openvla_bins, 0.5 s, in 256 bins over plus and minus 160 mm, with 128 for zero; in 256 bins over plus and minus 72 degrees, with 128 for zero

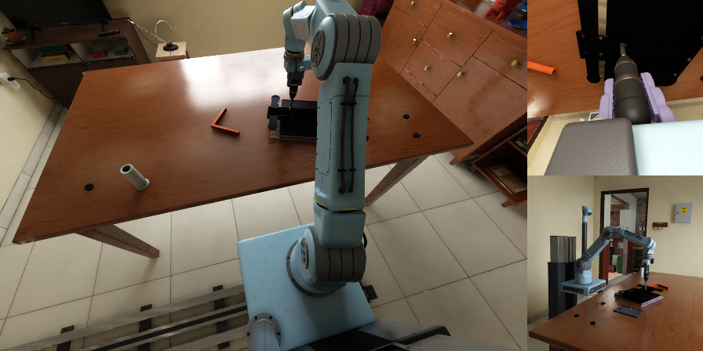R 102 -353 751, -1 53 85, 97 -20 13, 33. Base. Camera 624, 0 -54 -84

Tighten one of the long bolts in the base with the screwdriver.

128 127 128 128 128 128 0 128 128 128
